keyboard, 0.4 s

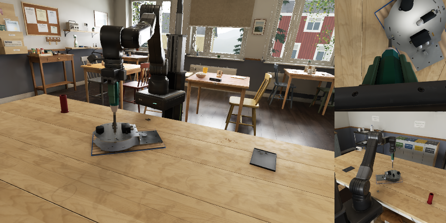R -193 228 750, -1 100 1, 15 -1 99, 31. Base. Camera 1227, 2 34 94, 100 -5 0

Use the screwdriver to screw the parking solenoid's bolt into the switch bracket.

> d2 f1 s2 x10
